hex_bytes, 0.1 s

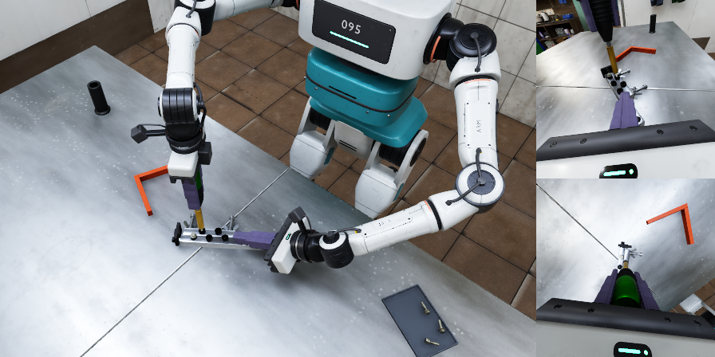R -152 798 626, 0 100 0, 9 0 100, 36. L -60 927 602, -79 46 40, 45 0 89, 0. Base. Camera 1723, 1 76 65, 100 -1 0

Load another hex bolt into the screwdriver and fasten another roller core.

80380C824800800800FFF800800800800800800FFF800800800
